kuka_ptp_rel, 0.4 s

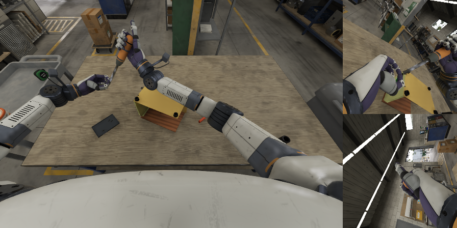R joints 54 -2 -66 68 64 31 104, 615 207 497, -7 67 74, 99 14 -3, 0, tips 67 94 79, 22 40 76, 5 35 71, -11 32 68, -28 42 74. L joints 20 64 -30 90 142 -36 4, 566 292 285, 5 -97 -23, -99 -8 11, 0, tips 19 -41 106, 19 -53 107, 7 -45 63, -10 -43 56, -22 -42 51. Torso joints 780. Base. Head 0 58. Camera 120 0 717, 53 0 -85, 0 -100 0

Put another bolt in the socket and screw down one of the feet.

L: PTP_REL {A1 1.09, A2 0.27, A3 -0.93, A4 0.63, A5 -0.95, A6 0.52, A7 1.55}
